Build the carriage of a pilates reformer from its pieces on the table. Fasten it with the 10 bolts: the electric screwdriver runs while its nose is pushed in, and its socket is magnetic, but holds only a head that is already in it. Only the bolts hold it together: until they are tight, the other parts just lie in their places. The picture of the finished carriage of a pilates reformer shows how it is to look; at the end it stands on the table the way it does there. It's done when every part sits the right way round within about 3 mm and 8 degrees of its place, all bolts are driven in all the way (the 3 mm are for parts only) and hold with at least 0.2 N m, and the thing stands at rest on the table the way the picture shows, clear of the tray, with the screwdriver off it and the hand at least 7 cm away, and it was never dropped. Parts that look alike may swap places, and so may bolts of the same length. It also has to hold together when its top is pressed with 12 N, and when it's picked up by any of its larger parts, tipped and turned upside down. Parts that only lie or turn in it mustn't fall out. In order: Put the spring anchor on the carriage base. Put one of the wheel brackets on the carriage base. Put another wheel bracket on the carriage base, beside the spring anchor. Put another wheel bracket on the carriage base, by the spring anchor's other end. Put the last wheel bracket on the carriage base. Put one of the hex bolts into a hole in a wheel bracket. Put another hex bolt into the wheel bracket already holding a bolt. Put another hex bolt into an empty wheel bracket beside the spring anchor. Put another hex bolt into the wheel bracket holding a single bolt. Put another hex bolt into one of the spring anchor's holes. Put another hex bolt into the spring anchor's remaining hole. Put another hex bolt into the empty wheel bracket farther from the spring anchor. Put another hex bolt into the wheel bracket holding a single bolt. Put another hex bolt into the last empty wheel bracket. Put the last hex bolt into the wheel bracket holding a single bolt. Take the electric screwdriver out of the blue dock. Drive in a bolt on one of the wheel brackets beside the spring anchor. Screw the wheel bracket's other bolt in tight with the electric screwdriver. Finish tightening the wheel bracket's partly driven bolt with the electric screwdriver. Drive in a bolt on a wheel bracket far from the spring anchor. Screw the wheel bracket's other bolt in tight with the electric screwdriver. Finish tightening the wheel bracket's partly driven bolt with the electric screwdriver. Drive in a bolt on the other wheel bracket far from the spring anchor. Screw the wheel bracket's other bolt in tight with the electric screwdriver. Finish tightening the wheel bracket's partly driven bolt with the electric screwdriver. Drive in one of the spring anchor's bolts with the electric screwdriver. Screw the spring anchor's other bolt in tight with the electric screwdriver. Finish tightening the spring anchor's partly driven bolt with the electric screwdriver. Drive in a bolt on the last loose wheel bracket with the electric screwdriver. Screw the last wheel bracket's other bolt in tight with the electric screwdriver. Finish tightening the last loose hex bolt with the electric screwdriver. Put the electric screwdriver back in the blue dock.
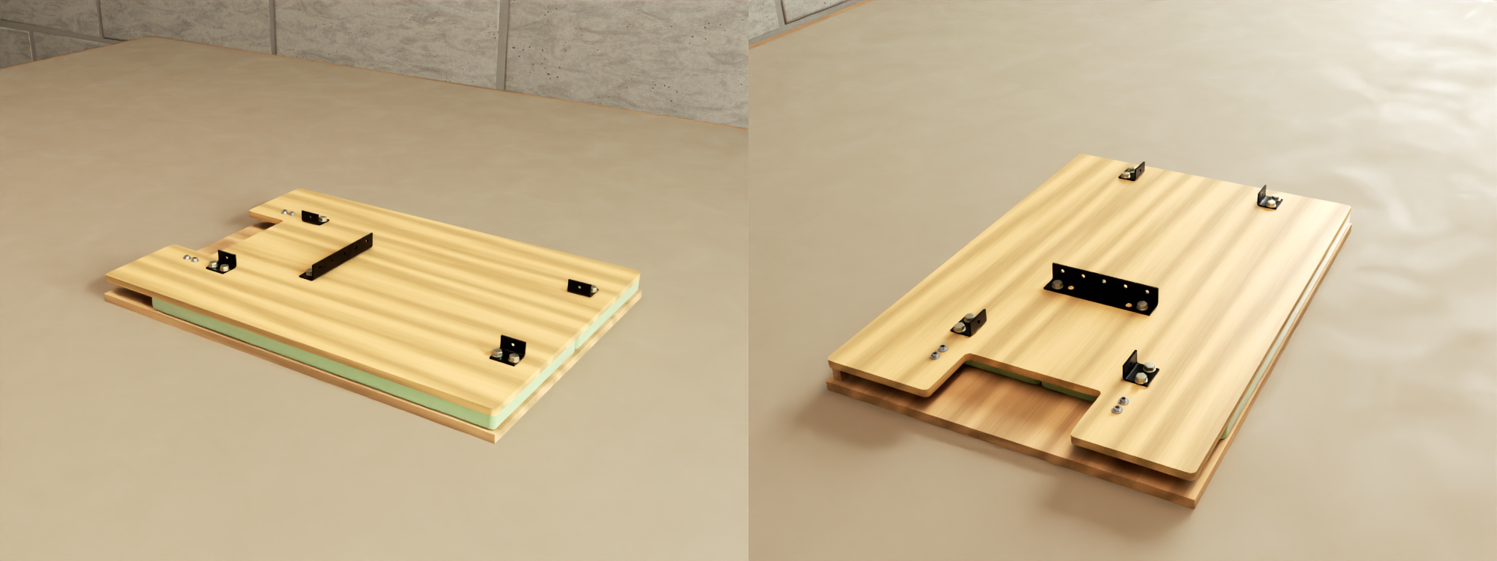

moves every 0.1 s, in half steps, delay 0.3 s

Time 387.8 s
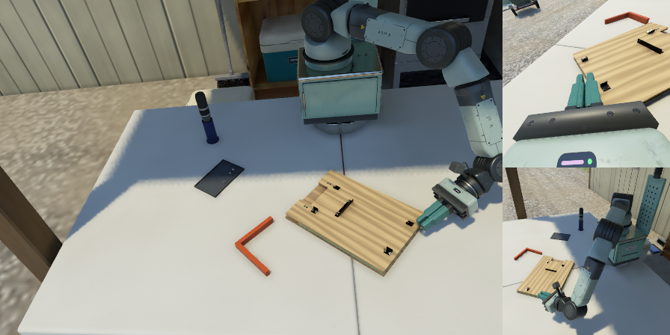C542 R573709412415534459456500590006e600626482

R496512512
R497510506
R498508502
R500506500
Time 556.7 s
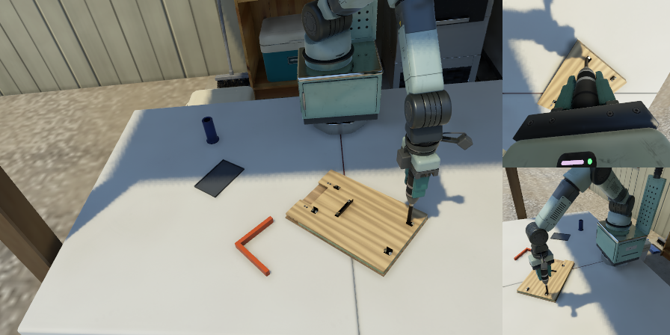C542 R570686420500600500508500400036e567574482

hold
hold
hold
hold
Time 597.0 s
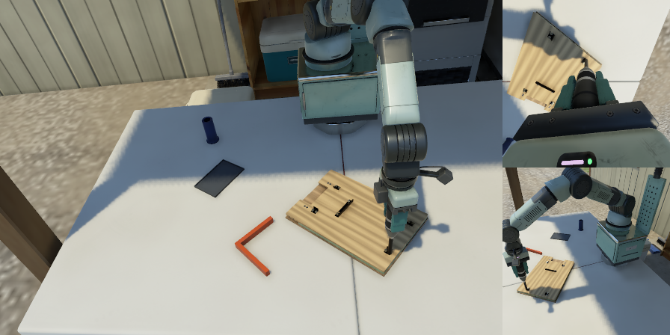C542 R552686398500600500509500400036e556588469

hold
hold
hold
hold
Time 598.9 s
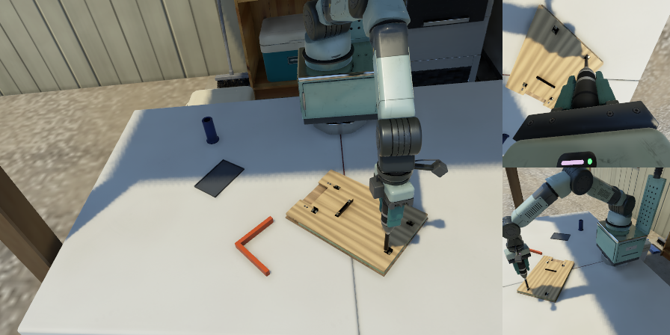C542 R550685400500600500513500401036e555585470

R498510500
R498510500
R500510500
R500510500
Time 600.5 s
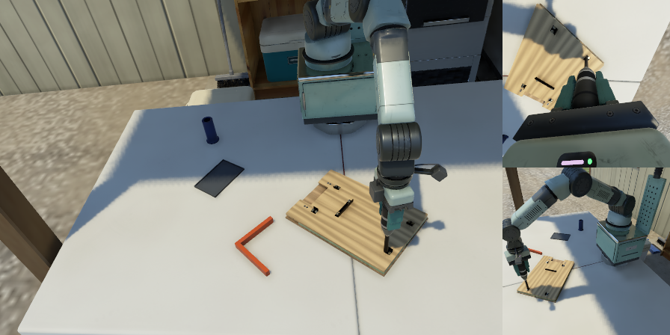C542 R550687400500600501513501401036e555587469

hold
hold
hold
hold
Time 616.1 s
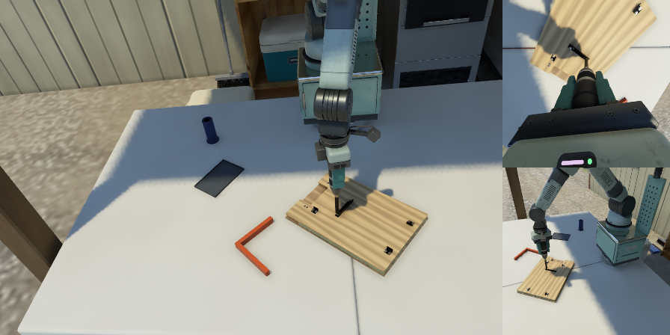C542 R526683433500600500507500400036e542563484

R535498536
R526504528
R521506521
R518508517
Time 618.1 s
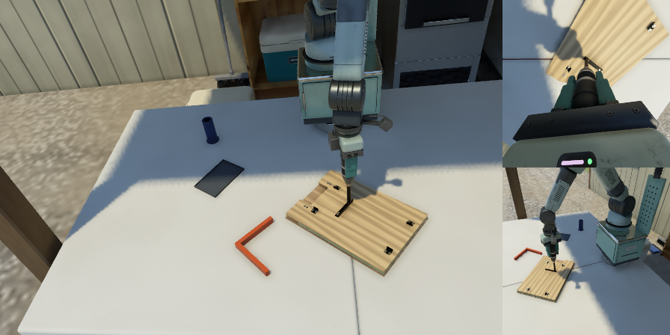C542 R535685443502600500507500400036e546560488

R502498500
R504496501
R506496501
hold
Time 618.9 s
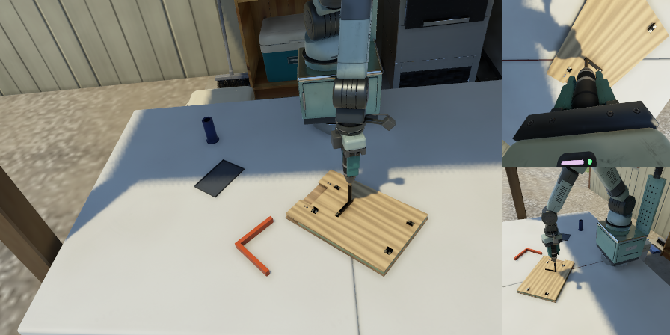C542 R536685444499600500507500400036e548560489

hold
hold
hold
hold
hold
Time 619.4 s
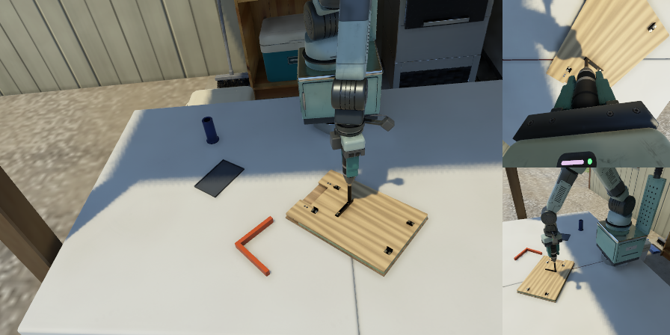C542 R536685443500600500507500400036e548560489

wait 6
R500502500
R500504502
R500506502
R500508502
R502508502
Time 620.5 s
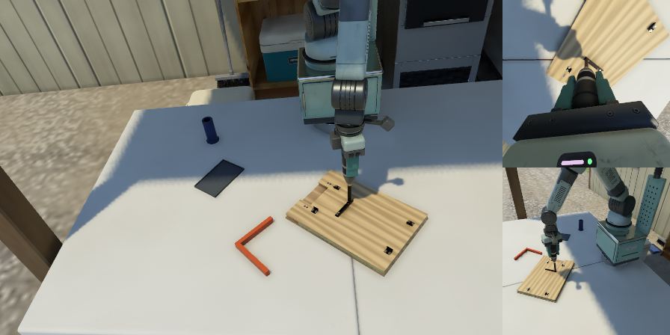C542 R536686443500600500507500400036e548560489

R502510502
hold
R500510500
hold
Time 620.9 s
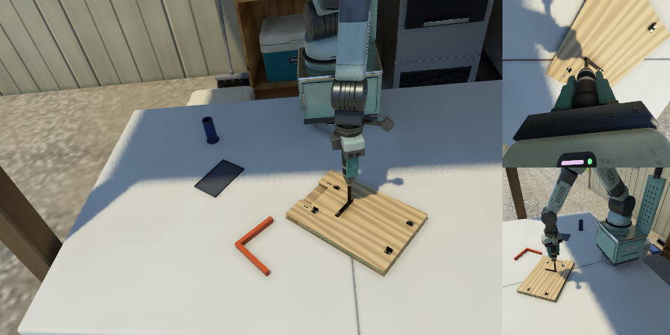C542 R536686443500600500507500400036e548560488

hold
hold
hold
hold
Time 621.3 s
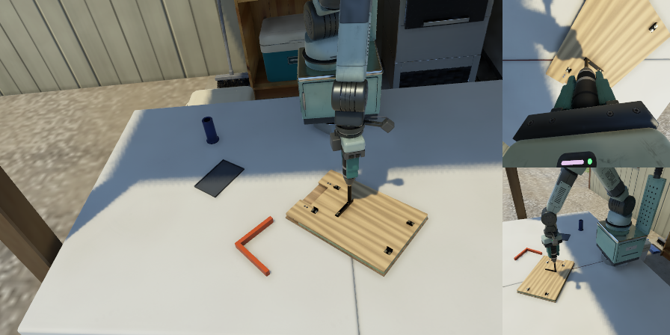C542 R536687443500600500507500400036e548561488

hold
hold
hold
hold
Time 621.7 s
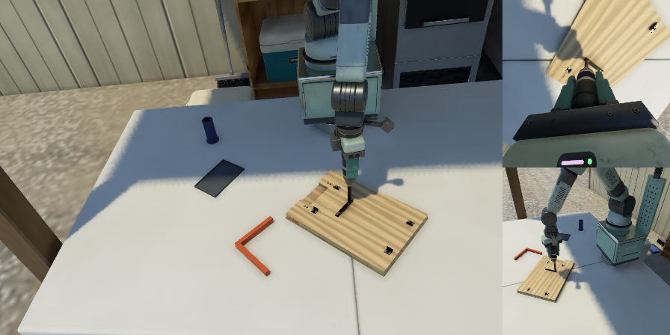C542 R536687443500600500507500400036e548561488

hold
hold
hold
hold
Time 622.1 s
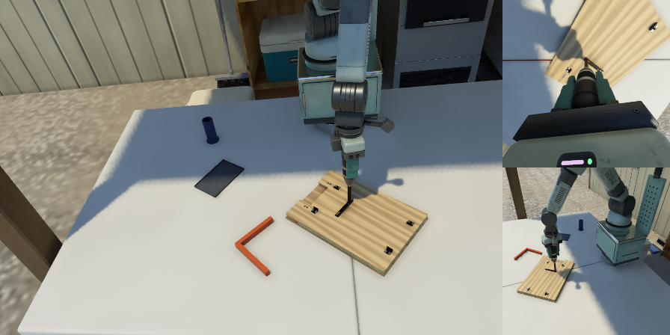C542 R536687443500600500507500400036e548561488

hold
hold
hold
hold
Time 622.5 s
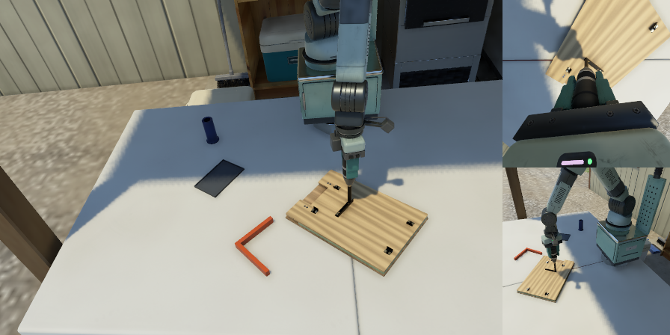C542 R536687443500600500507500400036e548561488

hold
hold
hold
hold
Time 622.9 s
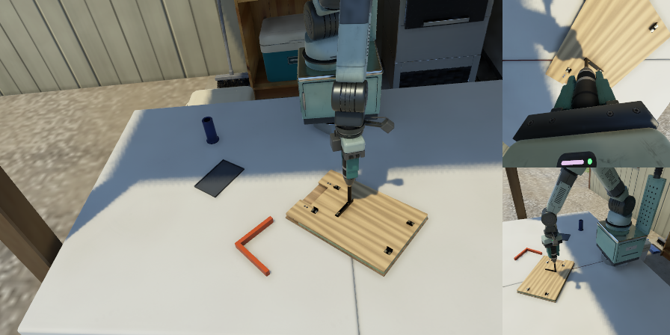C542 R536687443500600500507500400036e548561488

hold
hold
hold
hold
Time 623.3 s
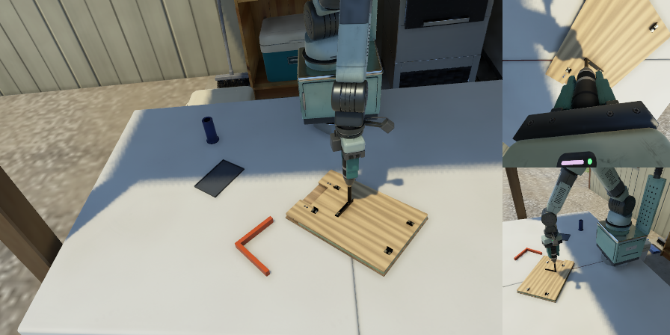C542 R536687443500600500507500400036e548561488

hold
hold
hold
hold
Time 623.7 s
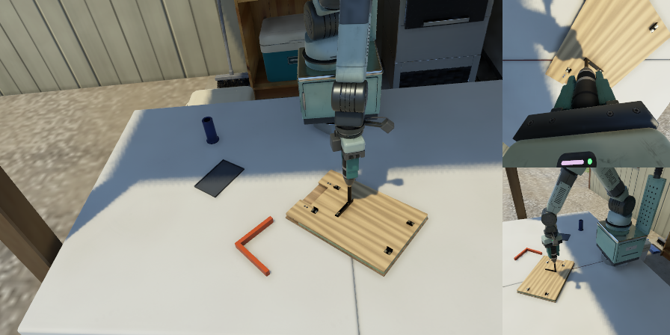C542 R536687443500600500507500400036e548561488

hold
hold
hold
hold
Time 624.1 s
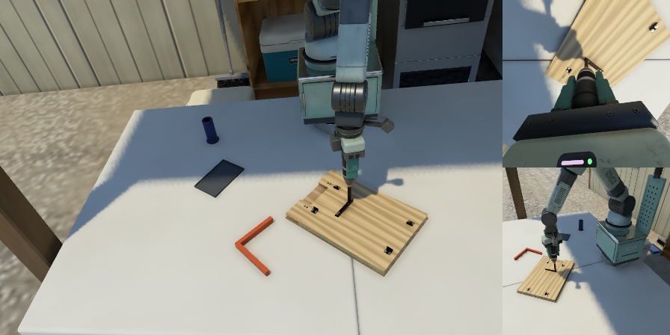C542 R536687443500600500507500400036e548561488

hold
hold
R500498500500498500500
R502486500500490500500
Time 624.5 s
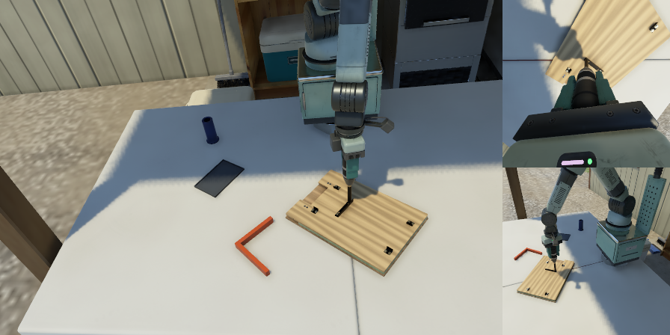C542 R536687443500600500507500400036e548561488

R502482500500488500500
hold
hold
hold
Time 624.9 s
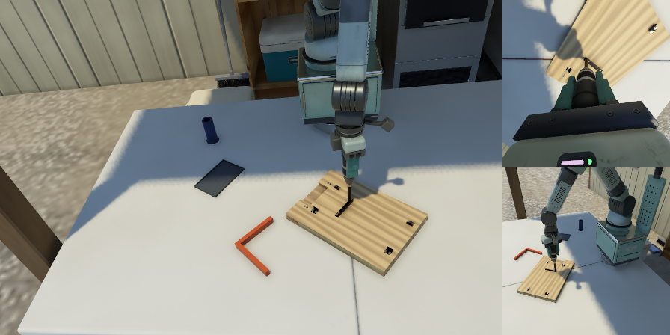C542 R536686443500600500511500401036e548560488

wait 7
R500494500
R500488500
R490484488
R470486469
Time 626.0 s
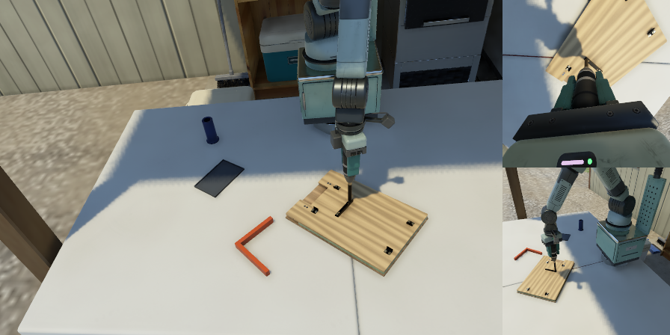C542 R536684443500600500513500401036e547559489

R462492460
R465502464
R474508474
R477508478
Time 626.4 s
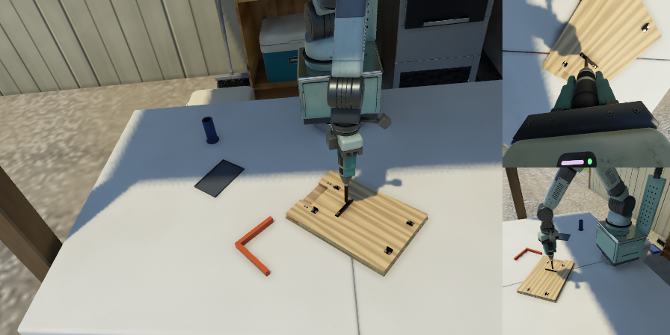C542 R532682439500600500513500401036e546559489

R482506485
R493506493
R500506498
R502506500
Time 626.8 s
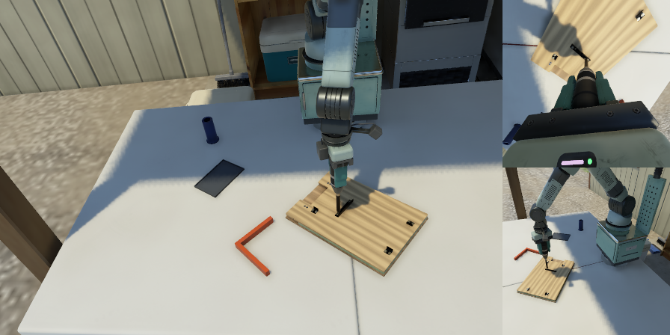C542 R526684433500600500513500401036e543563485

R500504500
R500504500
R498506502
R500508502
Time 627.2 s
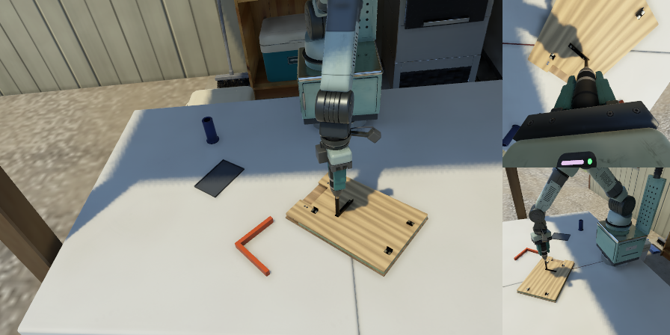C542 R526685433500600500513500401036e542565483

R500508502
R502510502
R502510500
R500510500
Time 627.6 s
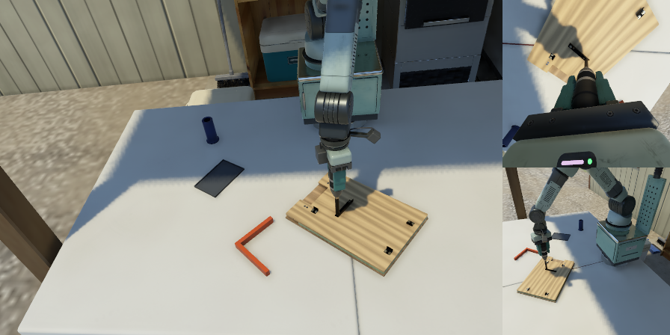C542 R526686433500600500513500401036e542565483

R500510500
hold
hold
hold
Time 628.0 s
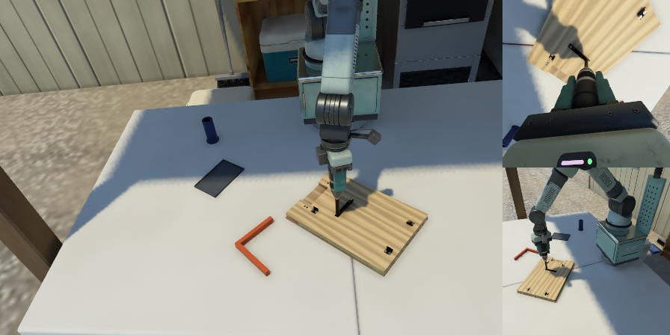C542 R526687433500600500513500401036e542565483

hold
hold
hold
hold
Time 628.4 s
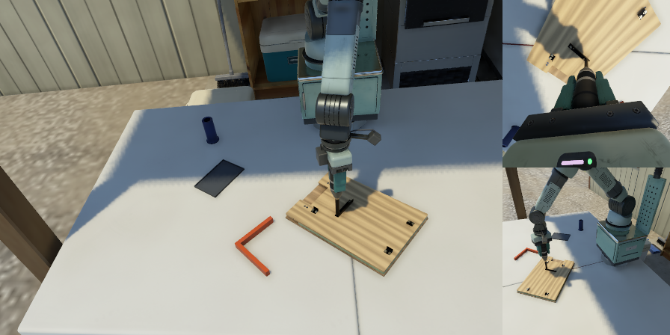C542 R526687433500600501513501401036e542566482

hold
hold
hold
hold
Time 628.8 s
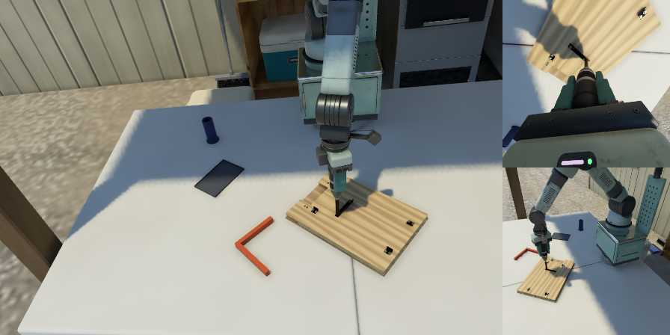C542 R526687433500600501513501401036e542566482

hold
hold
hold
hold
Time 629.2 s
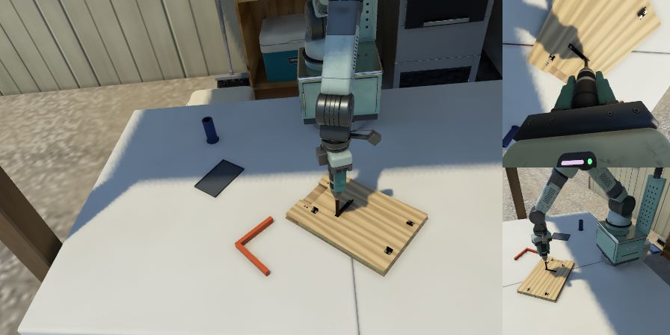C542 R526687433500600501514501401036e542566482

hold
hold
hold
hold
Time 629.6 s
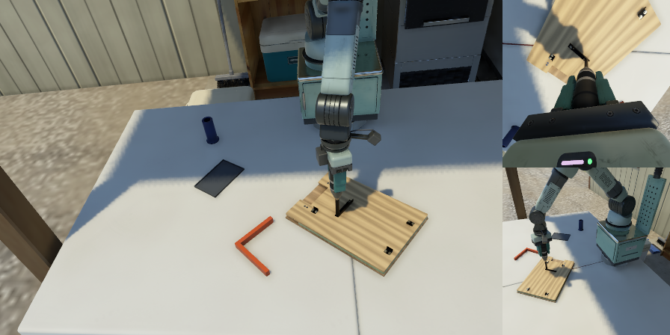C542 R526687433500600500513500401036e542566482

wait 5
R500500502498498500500
R502488502498490500500
R502486500500488500500
R502488498
R500494500
hold
hold
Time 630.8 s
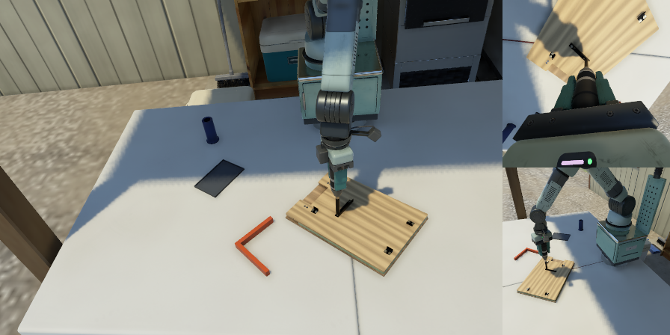C542 R526685433500600500519500402036e542564484

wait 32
R500492500
R496484499
R482478501500502500500
R463476502500508500500
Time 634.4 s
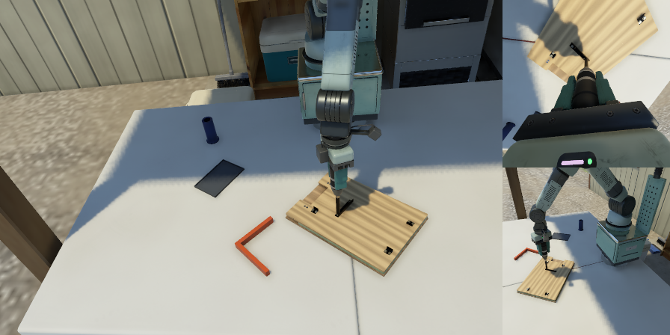C542 R526684433500600500519500402036e542564484

R441484505500514500500
R426494509500516500500
R436504508500514500500
R459508504
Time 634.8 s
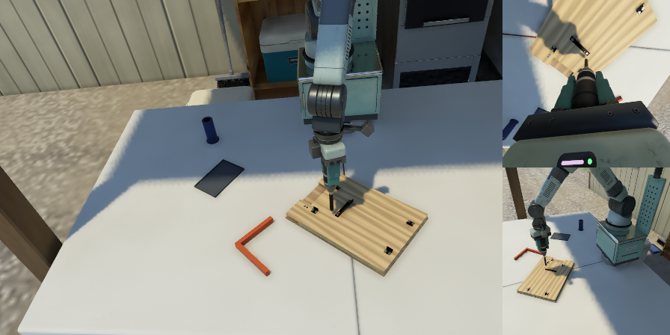C542 R521680433500600500515500401036e540562486

R478506501
R494500499500502500500
hold
hold
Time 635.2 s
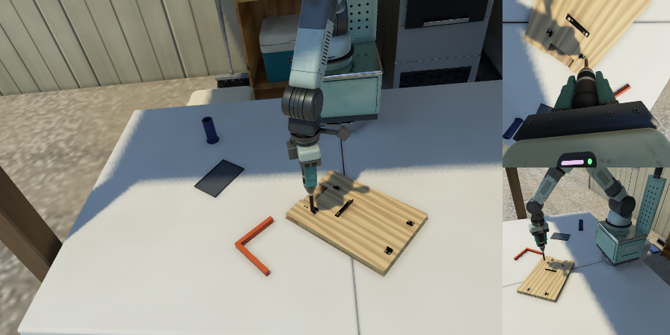C542 R508682435500600500507500400036e533563485

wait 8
R501500504
R502502514
R503504521
R503506521
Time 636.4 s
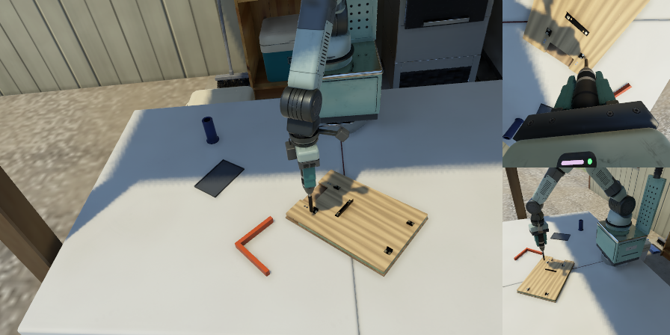C542 R508682435500600500507500400036e533563485

R502506514
R501506508
R502506502
R502504500
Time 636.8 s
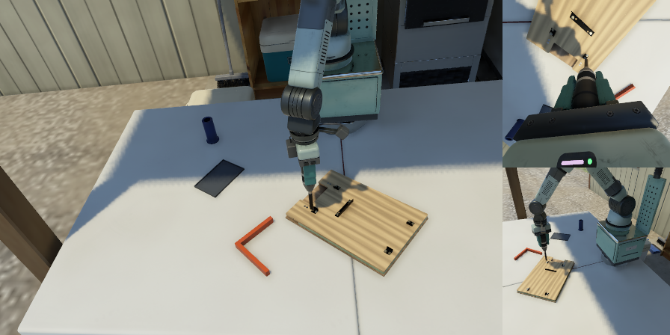C542 R509683439500600500507500400036e533562486

R503502496
R505500495
R507500495
R504502499
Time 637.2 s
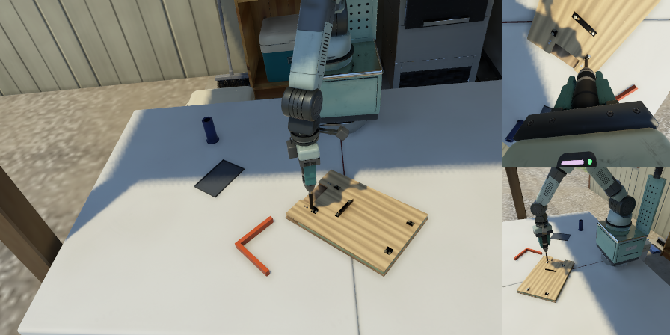C542 R509685439500600500507500400036e533563485

R504502503
R503500505
hold
R502504498
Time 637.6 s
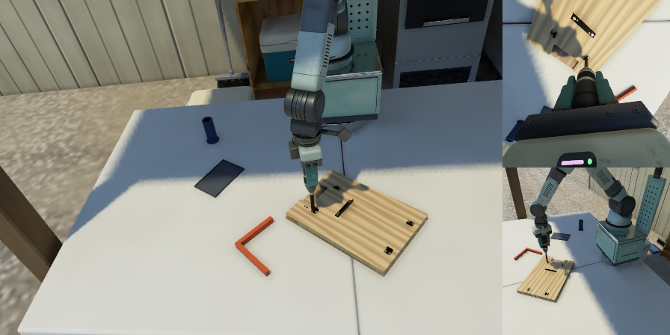C542 R510685439499600501507501400036e534563484

R499506496
R494504497
R492502501
R496502501
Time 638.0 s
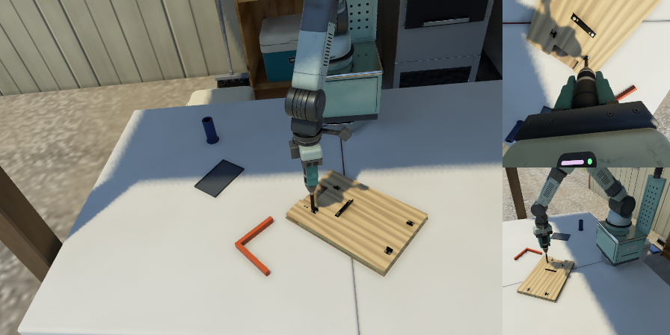C542 R510685439499600500507500400036e534563485

R497502504
R497500504
R493500503
R491500503
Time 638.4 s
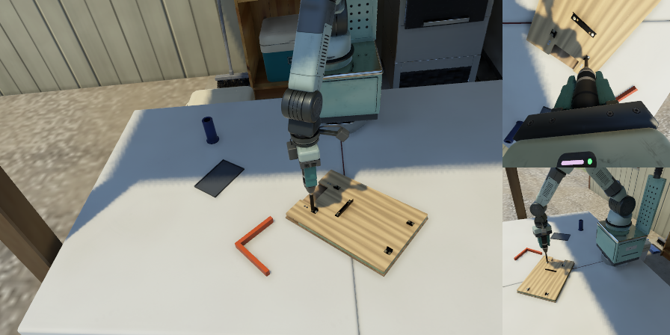C542 R509685439501600500507500400036e532563485

R494500501
R500502500
R504502499
hold
